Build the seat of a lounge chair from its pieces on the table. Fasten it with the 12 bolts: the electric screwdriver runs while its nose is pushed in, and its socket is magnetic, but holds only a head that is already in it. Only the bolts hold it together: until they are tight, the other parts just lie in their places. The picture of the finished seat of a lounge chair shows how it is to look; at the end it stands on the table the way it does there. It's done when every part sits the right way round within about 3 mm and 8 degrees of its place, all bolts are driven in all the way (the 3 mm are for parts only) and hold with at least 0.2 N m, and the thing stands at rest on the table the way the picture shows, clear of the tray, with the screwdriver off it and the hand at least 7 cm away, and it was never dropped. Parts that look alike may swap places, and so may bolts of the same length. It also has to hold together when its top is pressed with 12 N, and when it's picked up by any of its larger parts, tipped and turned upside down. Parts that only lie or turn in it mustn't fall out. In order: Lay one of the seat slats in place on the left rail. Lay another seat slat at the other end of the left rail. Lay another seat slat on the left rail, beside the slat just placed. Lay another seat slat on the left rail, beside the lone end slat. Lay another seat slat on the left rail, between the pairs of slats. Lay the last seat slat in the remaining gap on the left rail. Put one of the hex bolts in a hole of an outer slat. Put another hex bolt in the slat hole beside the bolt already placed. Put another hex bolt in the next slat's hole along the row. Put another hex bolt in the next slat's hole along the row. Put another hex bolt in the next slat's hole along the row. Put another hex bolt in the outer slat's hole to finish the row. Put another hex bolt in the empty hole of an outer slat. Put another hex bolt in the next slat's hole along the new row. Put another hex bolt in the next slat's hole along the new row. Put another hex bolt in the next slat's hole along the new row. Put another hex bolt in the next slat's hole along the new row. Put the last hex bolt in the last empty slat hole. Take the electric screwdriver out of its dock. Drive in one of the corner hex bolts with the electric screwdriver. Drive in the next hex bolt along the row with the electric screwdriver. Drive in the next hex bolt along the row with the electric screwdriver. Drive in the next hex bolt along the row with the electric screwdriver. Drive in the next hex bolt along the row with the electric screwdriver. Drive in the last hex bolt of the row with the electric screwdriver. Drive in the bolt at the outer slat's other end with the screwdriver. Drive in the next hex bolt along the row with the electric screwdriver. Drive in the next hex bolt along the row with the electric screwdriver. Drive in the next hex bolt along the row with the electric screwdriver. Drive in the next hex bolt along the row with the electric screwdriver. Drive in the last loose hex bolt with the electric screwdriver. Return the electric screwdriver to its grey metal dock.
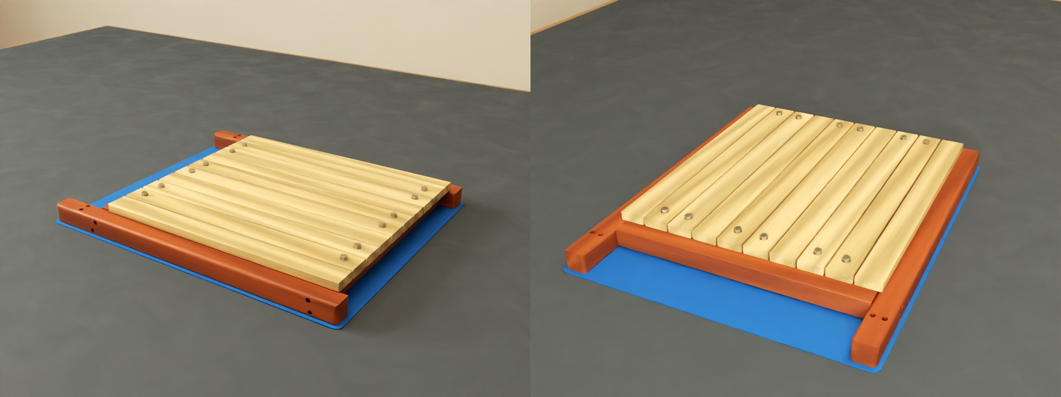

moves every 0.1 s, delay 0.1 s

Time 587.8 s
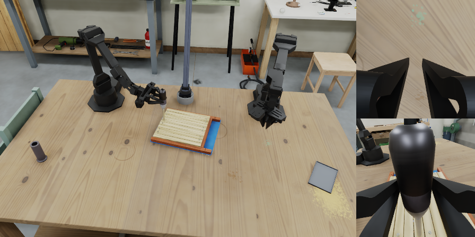C541 R482707524593524472472496404036 L596713478503600495557495418016

hold
hold
hold
R496511502
R496511502501499503500
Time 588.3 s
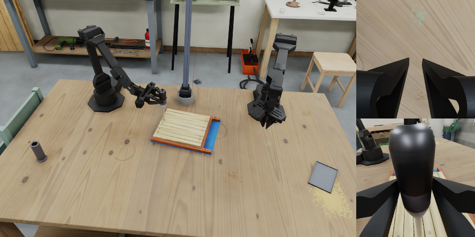C541 R482707524593524472472496404036 L596713478503600495557495418016

hold
hold
R496511501
hold
hold
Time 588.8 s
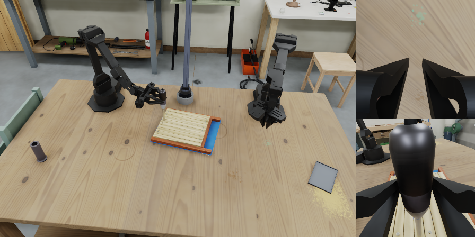C541 R482707525593524473473496404036 L596713478503600495557495418016

hold
hold
hold
hold
hold
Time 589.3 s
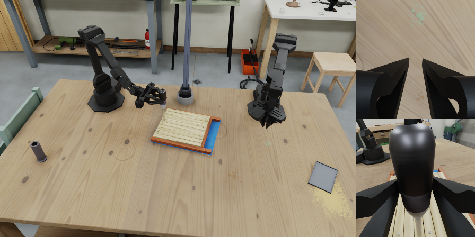C541 R482707525593524473474495404036 L596713478503600495557495418016

hold
hold
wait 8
R498499499500501500500
R500483497498501496500
R501474496497501494500
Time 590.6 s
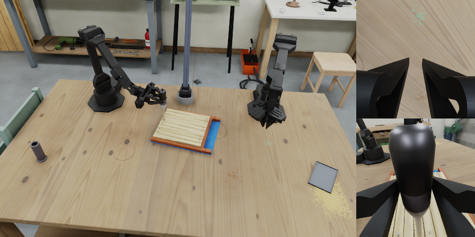C541 R482707525593524473473496404036 L596713478503600495557495418016

R501470495
R501467496
R502464498497500495500
R502469506497498495500
R501476514497496494500
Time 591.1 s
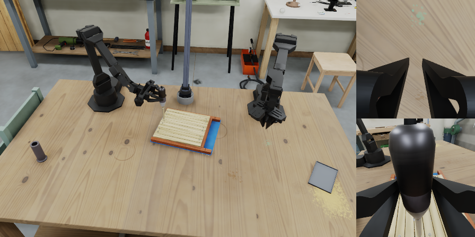C541 R481703525593523473473496404036 L596713478503600495557495418016

R499481525496493491500
R497487536496490489500
R496489536496490488500
R497488530497492488500
R498487520
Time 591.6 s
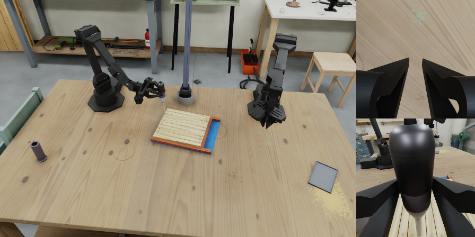C541 R480702535597515482483495402036 L596713478503600495557495418016

hold
hold
R501486502498499495500
hold
hold
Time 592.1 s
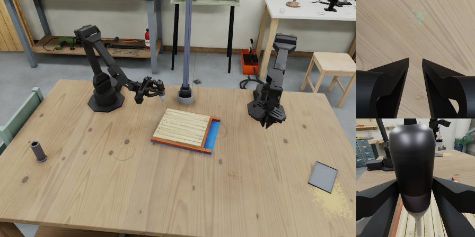C541 R479702538598512484484496401036 L596713478503600495557495418016

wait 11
R501489500
R501493500499500497500
R501496499
R502499499499500498500
R502500499
R503498500
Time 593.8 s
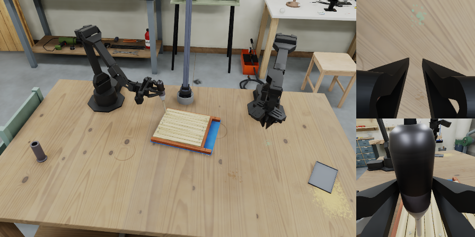C541 R479703538598512484484495401036 L596713478503600495557495418016

R503497500
R503496501500499498500
R504495502
R505492501499499498500
R506491499
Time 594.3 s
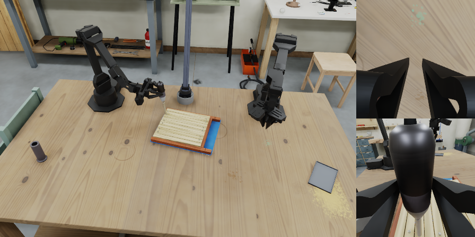C541 R479704538598512484484495401036 L596713478503600495557495418016

R507492499
hold
hold
hold
R505492499
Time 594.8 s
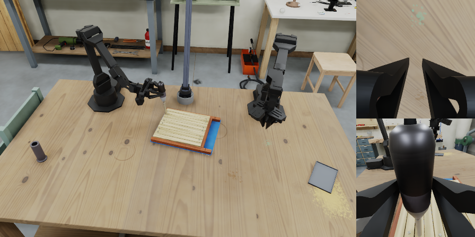C541 R480704538598513484485495401036 L596713478503600495557495418016

R506492499
hold
R506492500
R506492500
R507492500499499499500
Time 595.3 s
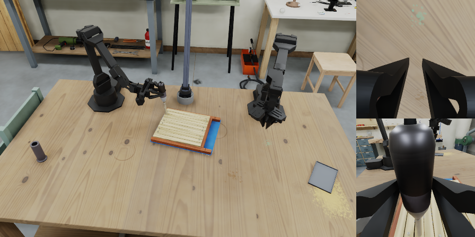C541 R481704537598513484484496401036 L596713478503600495557495418016

R509492500500499501500
R512492499500499503500
R513492499501499504500
R514491500500499505500
R513490500500499505500
